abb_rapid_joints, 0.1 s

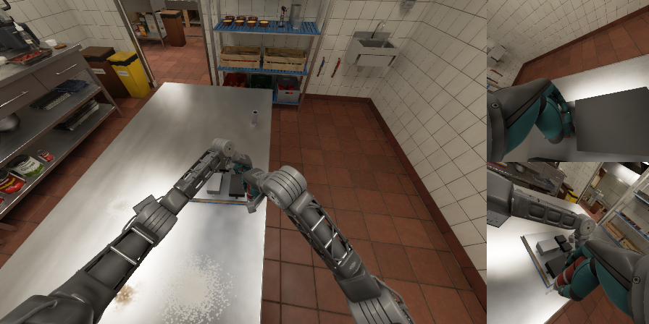R joints 46 9 -50 105 36 -88 18, 486 83 970, -2 1 -100, 70 71 -1, 27, tips 15 24 124, 24 64 125, 7 66 126, -10 43 55. L joints 46 15 -28 56 48 -71 -40, 669 180 789, -9 10 -99, -63 77 13, 0, tips 18 -37 106, 19 -57 107, 6 -44 68, -10 -42 60. Torso joints 329. Base. Head 19 52. Camera 231 24 1486, 58 20 -79, 32 -95 0
T_ROB_R: MoveAbsJ [45.8,9.1,-49.7,105.3,36.5,-88.0,18.4], vmax, fine, tool0;
T_ROB_R: g_MoveTo 26.6;
T_ROB_R: Set_thumb [15.4,23.5,124.1];
T_ROB_R: Set_index [23.9,64.4,125.3];
T_ROB_R: Set_middle [6.6,65.9,125.7];
T_ROB_R: Set_ring [-10.4,43.1,55.4];
T_ROB_L: MoveAbsJ [45.6,14.9,-28.4,55.7,48.1,-70.9,-39.7], vmax, fine, tool0;
T_ROB_L: g_MoveTo 0.0;
T_ROB_L: Set_thumb [17.6,-37.3,105.8];
T_ROB_L: Set_index [18.5,-57.2,107.3];
T_ROB_L: Set_middle [6.3,-44.2,67.7];
T_ROB_L: Set_ring [-9.9,-41.7,60.4];
Set_torso [328.9];
Set_base [0.0,0.0,0.0];
Set_head [18.9,52.4];

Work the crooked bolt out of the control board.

T_ROB_R: MoveAbsJ [45.9,9.1,-49.7,105.3,36.5,-88.1,18.4], vmax, fine, tool0;
T_ROB_R: g_MoveTo 11.6;
T_ROB_R: Set_thumb [18.7,54.6,113.0];
T_ROB_R: Set_index [21.3,48.4,119.5];
T_ROB_R: Set_middle [5.9,51.0,119.7];
T_ROB_R: Set_ring [-10.6,42.2,55.8];
T_ROB_L: MoveAbsJ [45.6,14.9,-28.4,55.6,48.1,-70.9,-39.8], vmax, fine, tool0;
T_ROB_L: Set_thumb [17.6,-38.2,104.8];
T_ROB_L: Set_index [18.4,-56.9,107.2];
T_ROB_L: Set_middle [6.3,-44.3,67.7];
T_ROB_L: Set_ring [-9.9,-41.7,60.3];
Set_base [-0.2,0.0,0.0];
